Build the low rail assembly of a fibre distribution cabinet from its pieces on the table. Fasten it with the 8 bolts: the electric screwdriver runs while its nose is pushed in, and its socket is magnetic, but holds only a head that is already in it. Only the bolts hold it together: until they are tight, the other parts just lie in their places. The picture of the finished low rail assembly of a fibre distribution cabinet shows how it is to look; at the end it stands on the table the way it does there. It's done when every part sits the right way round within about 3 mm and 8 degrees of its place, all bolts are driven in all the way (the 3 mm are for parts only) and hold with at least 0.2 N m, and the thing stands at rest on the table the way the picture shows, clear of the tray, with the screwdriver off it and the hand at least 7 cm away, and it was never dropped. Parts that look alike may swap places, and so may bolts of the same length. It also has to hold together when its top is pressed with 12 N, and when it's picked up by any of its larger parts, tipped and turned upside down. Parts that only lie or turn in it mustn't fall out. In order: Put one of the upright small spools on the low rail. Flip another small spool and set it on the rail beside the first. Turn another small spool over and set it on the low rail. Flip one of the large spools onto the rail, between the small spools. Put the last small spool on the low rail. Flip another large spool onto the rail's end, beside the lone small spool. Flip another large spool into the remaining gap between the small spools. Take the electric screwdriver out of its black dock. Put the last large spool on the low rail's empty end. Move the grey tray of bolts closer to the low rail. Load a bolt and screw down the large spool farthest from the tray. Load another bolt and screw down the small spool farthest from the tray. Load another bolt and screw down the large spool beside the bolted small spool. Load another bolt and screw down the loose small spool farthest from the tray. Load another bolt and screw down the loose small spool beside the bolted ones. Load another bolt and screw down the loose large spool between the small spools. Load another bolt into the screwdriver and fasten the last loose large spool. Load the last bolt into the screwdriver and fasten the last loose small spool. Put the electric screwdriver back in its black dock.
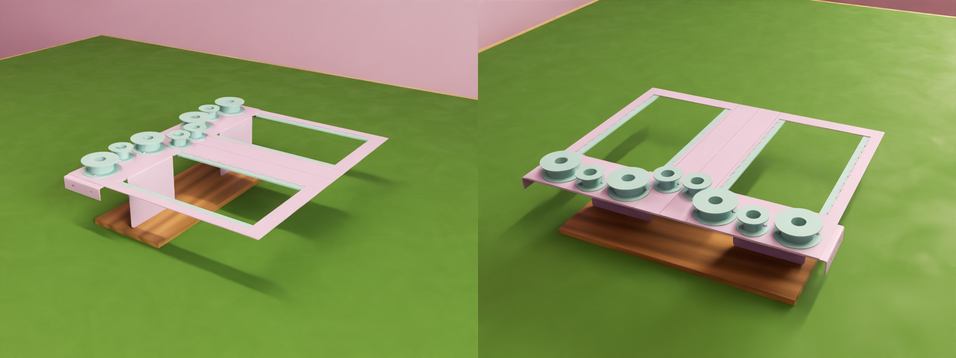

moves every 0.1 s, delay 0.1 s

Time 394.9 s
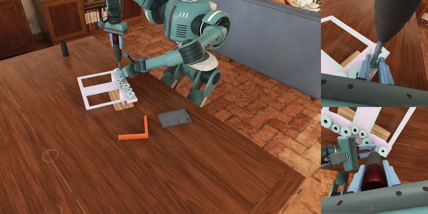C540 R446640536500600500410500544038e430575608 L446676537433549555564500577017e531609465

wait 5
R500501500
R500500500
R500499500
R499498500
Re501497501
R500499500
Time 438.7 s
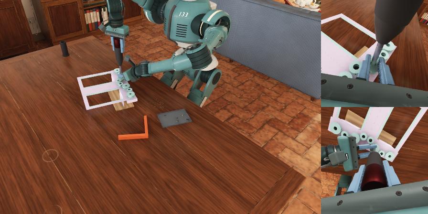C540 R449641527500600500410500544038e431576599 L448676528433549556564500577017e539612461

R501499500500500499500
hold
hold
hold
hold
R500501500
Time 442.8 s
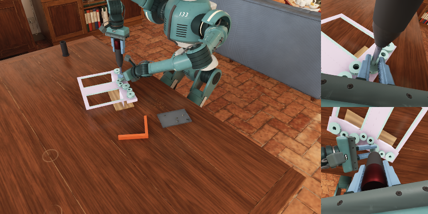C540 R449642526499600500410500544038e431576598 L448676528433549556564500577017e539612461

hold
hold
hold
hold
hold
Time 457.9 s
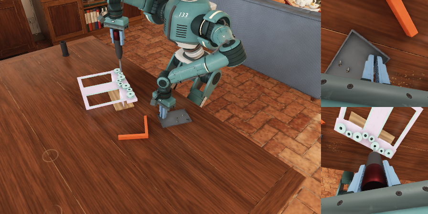C540 R449631526501600500410501544038e427587597 L505698468499600501431499573006e569604455

L501500494e505507499
L501500494
L501501496
L501500498
L501500499500500500514
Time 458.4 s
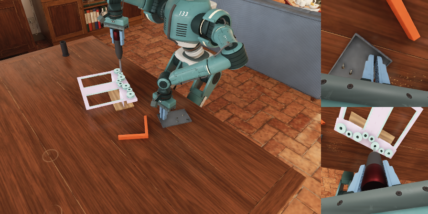C540 R449631526501600500410501544038e426586597 L505698466499600501431499573006e571607454

L500500500500500500505
hold
hold
L500498500
L500493500
L502489501
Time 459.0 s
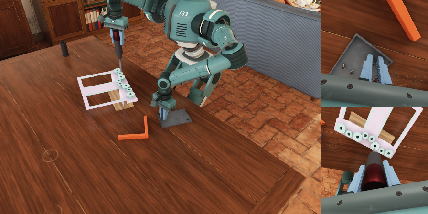C540 R449631526501600500410501544038e426586597 L505698465499600501431499572011e571607454

L505487504
L508489507500500500503e512502501
L509494510e514508501
L508499508500500500496
L504500504
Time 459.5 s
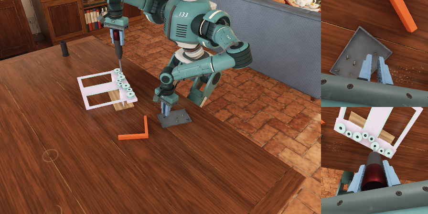C540 R449631526501600500410501544038e427587597 L508693468499600501431499573014e576607455

hold
hold
hold
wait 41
L500504499500498500500
L500509499500497500500
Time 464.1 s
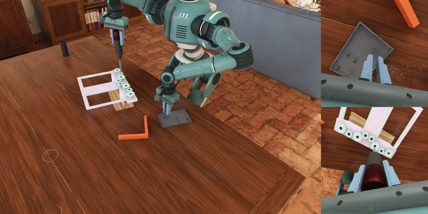C540 R449631526501600500410501544038e427588597 L509693469499600501431499573010e577607455

L499512499500497500500
L499511499500497500500
L499508500
L499505500
hold
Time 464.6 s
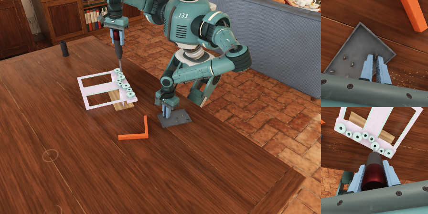C540 R449631526501600500410501544038e427588597 L509698469499600501428499569010e576610454

L500502500
L500502500500500500490
hold
hold
hold
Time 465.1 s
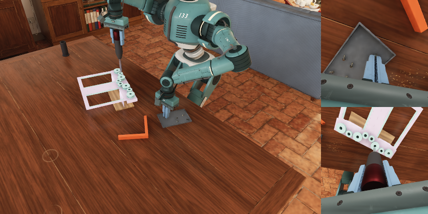C540 R449631526501600500410501544038e427588597 L509698469499600500428499569002e575610454

hold
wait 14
R502498498 L500499500
R510495492 L500493500
R521490485 L499486501501502501500
R532486477 L497481504503506504500
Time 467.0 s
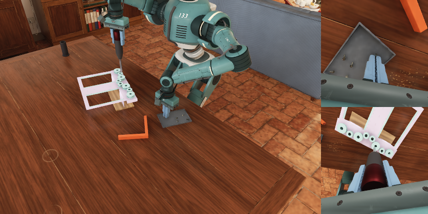C540 R451630525501600500410501544038e427587595 L509697469499600501428499569001e576609454

R537484471 L492480508506512509500
R539483469 L488483513509519515500
R536484471 L485488517510523519500
R530487475 L484490519510525522500
R522492481 L483490519508525524500
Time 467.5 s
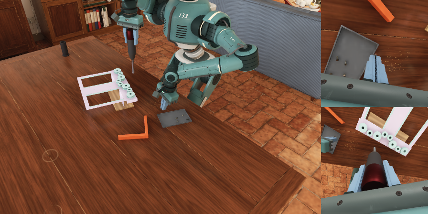C540 R469623511501600500410500544038e439581578 L504688474482597515450478584001e585610455

R513496488 L482490518506524526500
R506498494 L483490518505523527500
R502499498 L483489519503522528500
R501501500 L483488519502521529500
L485488519500520530500
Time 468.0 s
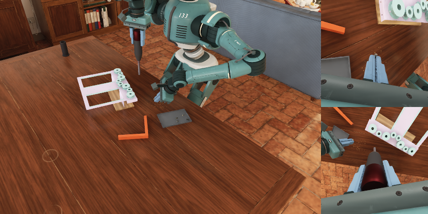C540 R475621504501600500410501544038e445580571 L495683484451578539505457590001e593616457

R500501500 L485487518499518531500
R500501500 L485486518498516533500
R500502500 L485486518497514533500
L486487518496511533500
R500501500 L486488518496509530500
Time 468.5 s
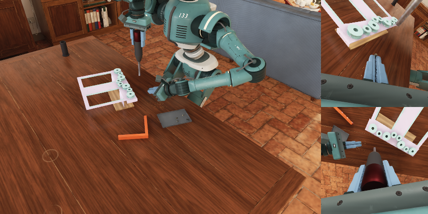C540 R476622504501600500410501544038e445581571 L488676494431545557552476582001e596626459

L484491519497506521500
R500501500 L482494518498503513500e486514500
L485497514
L490500508
R500499501 L495501504
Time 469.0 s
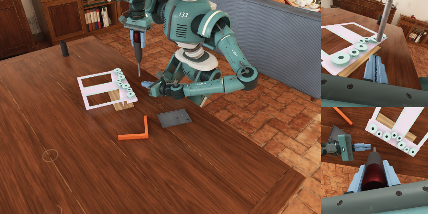C540 R476623504501600500410501544038e444581571 L480672503425523562564500577001e592635460

L499500501
hold
hold
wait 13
R501500499
R502502498
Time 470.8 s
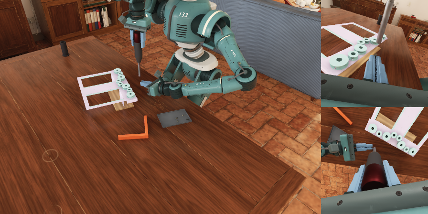C540 R476623504501600500410501544038e444581571 L478672503425523562564500577001e591636460

R504505498
R505506498
R505507498
R504506498
R502505499 L500499500
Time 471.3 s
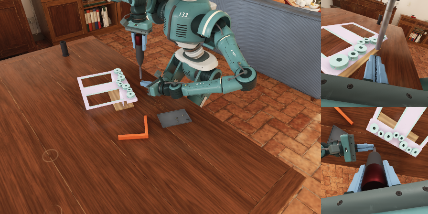C540 R477626503501600500410501544038e445582570 L478672503425523562564500577001e591636460

R501504499
R500503500500492500500
R500501500500481500500
R500500500500472500500
R500499500500466500500
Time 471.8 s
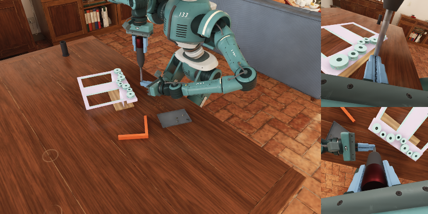C540 R478629503501600500405501532038e444584569 L478672503425523562564500577001e591636460

R501498500500464500500
R500499500500463500500
R500499500500463500500
R500499500500464500500
R500499500500464500500
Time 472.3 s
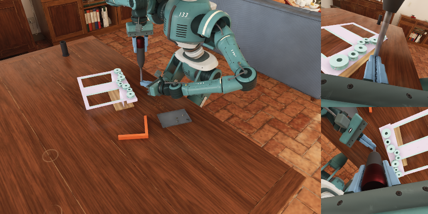C540 R478629503501600500405501468038e444587568 L478672503425523562564500577001e591636460

R501499500500463500500
R501499500500463500500
R501499500500463500500
R501499500500463499500
R501499500500464499500e500499501
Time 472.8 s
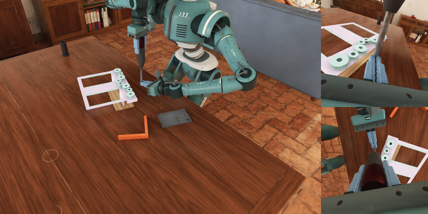C540 R478629503500600500446500416038e443590567 L478672503425523562564500577001e591636460

R500498500500471499500e501492503
R500498500500480499500
R500497500500489499500
hold
R500497500
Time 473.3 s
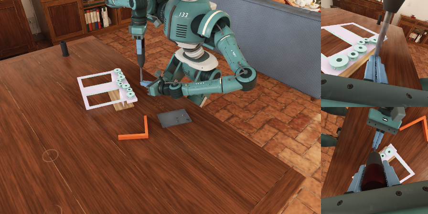C540 R478629503501600501488501401038e443589567 L478671503425523562564500577001e591636460

R500498501500500500500
hold
R500498500
hold
hold
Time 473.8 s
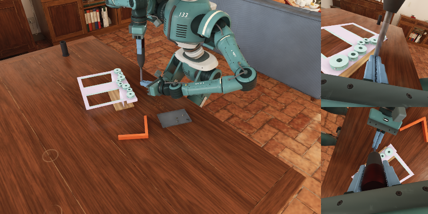C540 R478629503500600500489500401038e443589567 L478671503425523562564500577001e591636460

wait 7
L500500500500500500516
L500501500
hold
R500496500 L501501499
R500493500 L502500498
R495494503500509500500 L505499496
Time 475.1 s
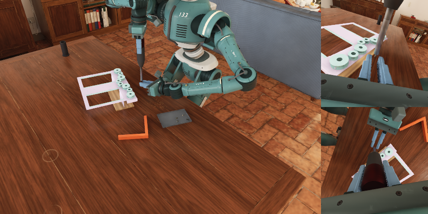C540 R478628503501600501489501401038e444589567 L479672503425523562564499577017e591636460

R487496507500523500500 L508499493
R479499510500536500500 L508499493
R474501512500544500500e486494520 L506500494
R471503514500548500500 L504500496
R470504515500550500500
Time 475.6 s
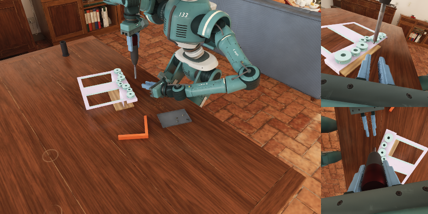C540 R469628507501600500438501422038e439587573 L482672500425523562564500577017e594635461

R470504515500550500500
R470503515500550501500 L500500501
R472502513500548501500
R474503512500545500500
R478504510500538500500e494496516 L497500501499500499500
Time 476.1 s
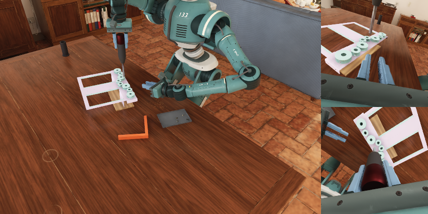C540 R453630515500600500400500500038e432585585 L482672500425523562564500577017e595635461

R482503508500531500500 L492499503498500499500
R487502506500522500500 L483499507497500497500
R491503504500515500500 L473500512495500494500
R496503502500508500500 L463499515493500492500
R499503501 L456498518492500490500
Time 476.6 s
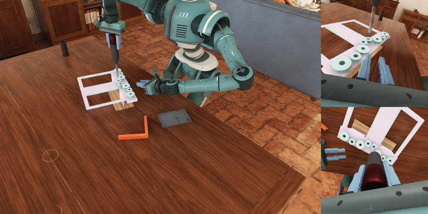C540 R445633518500600500410500544038e430585591 L473672504427531561564500577017e587633458

R500503501 L455498518492500490500e434461491
R500503501 L458499516492500490500
R500502501 L470503510494499493500
R500502500 L486508504497499496500
R500500499 L498507501
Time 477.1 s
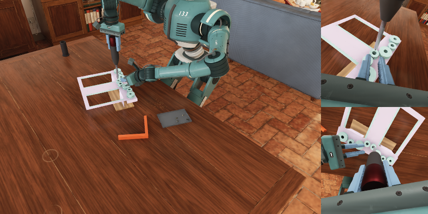C540 R445635519501600500410501544038e429585592 L453672512433549556564500577017e556617456

L501503500
hold
hold
hold
hold
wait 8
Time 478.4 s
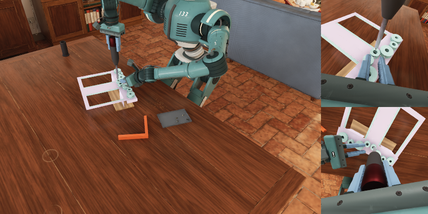C540 R445635518500600500410501544038e429585591 L453673512433550555564500577017e555617456

hold
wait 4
R501499500 L499500502
R502500499 L497500504
R502502499 L494500507
R502503499 L490502509
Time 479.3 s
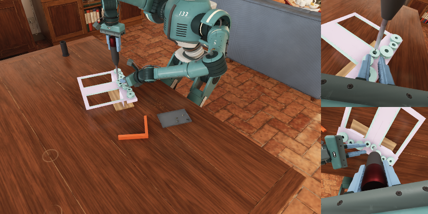C540 R446635518500600500410501544038e429585591 L453673513433550556564500577017e554617456

R502504500 L488503510
R502504500 L488504510
R501504500 L490503508
R500503500 L492503507
R500502500 L495503504
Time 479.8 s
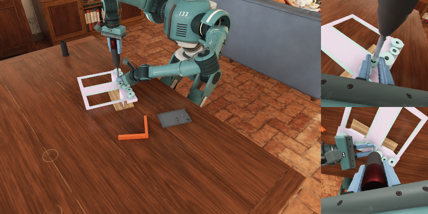C540 R446638518500600500410501544038e429586591 L447675518433550556564500577017e546617458

R500502500 L498504502
R501502500 L499503501
R500501500 L500502501
R500501500 L500502501
R500501500
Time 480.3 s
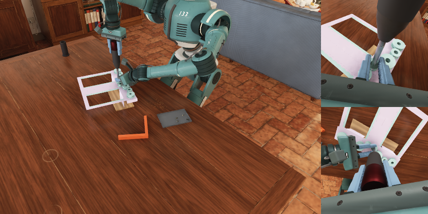C540 R446640518500600500410500544038e428587591 L446676519433549555564500577017e544618459

R500502499
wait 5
R500501500
R500500500
R500499500
hold
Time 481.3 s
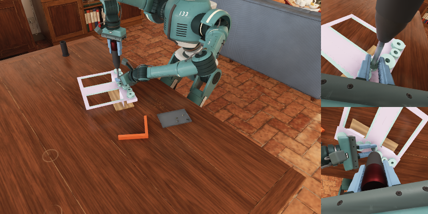C540 R446640518500600500410500544038e428587590 L446676519433549555564500577017e544618459

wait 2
R499500499
hold
R500501500
R500502500
R500502500
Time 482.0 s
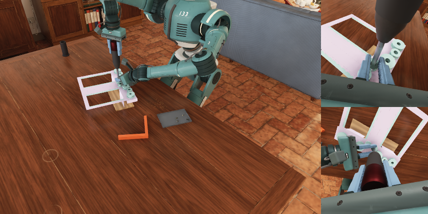C540 R446640518500600500410500544038e428587590 L446676519433549556564500577017e544618459

L501502500
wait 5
R500501500
R500502500
R500503500
R500504500
hold
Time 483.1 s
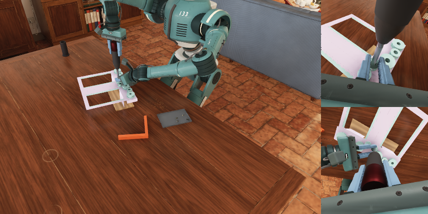C540 R446641518500600500410500544038e428588590 L446676519433549555564500577017e544618459

R500503500
R500503500
R500504500
hold
hold
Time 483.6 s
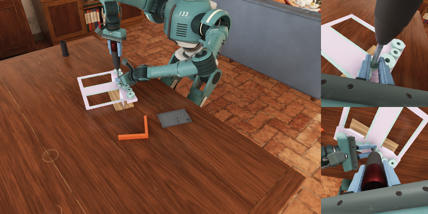C540 R446641518500600500410500544038e428588590 L446676519433549555564500577017e544618459

R500504500
hold
hold
hold
R500504500
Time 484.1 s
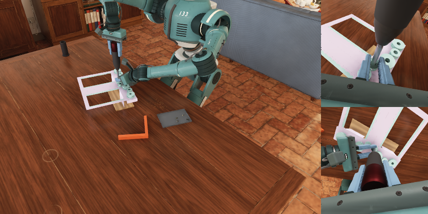C540 R446641518500600499410500544038e428588591 L446676519433549555564500577017e544618459

hold
hold
R500504500
hold
hold
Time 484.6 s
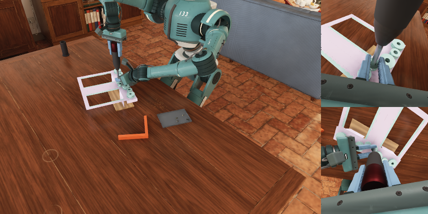C540 R446642518500600499410500544038e428588591 L446676519433549555564500577017e544618459

R500504500
hold
hold
R500504500
hold
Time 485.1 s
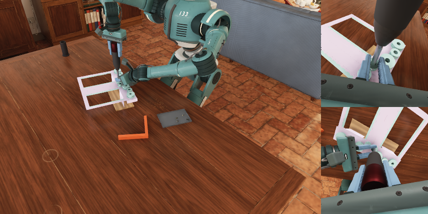C540 R446642518500600499410500544038e428588591 L446676519433549555564500577017e544618459

hold
R500504500
hold
hold
R500504500
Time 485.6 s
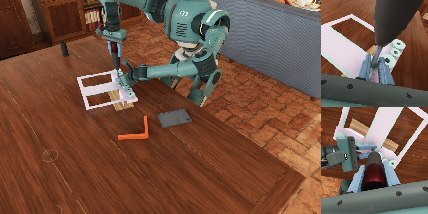C540 R446642518500600499410500544038e428588590 L446676519433549555564500577017e544618459

hold
hold
R500504500
hold
hold
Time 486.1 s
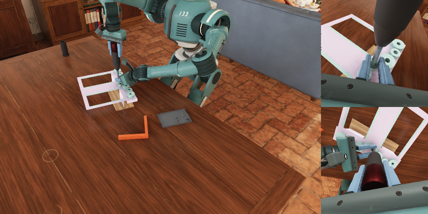C540 R446642518500600499410500544038e428588590 L446676519433549555564500577017e544618459

R500504500
hold
hold
R500504500
hold
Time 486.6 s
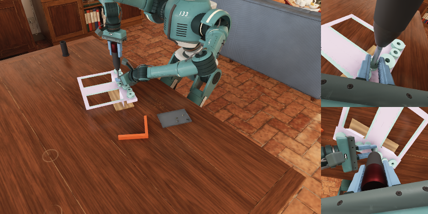C540 R446642518500600499410500543038e428588590 L446676519433549555564500577017e544618459

hold
hold
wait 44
R500502500
R500499500
R500496500
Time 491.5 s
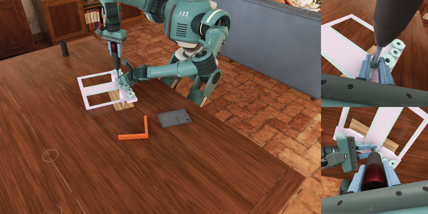C540 R446642518500600499410500544038e428588591 L446676519433549555564500577017e544618459

R500494500
R500489500
R500482500
R501479500 L503499499
R500478500 L506497496
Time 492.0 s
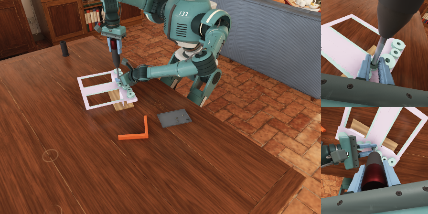C540 R446637518500600500410501544038e428587591 L446676519433549556564500577017e544618459

R500482500 L513493489499501500500
R499488500 L522491483496502500500
R500494500 L531491477488506501500
L538493473479512501493
L542495470472517500500
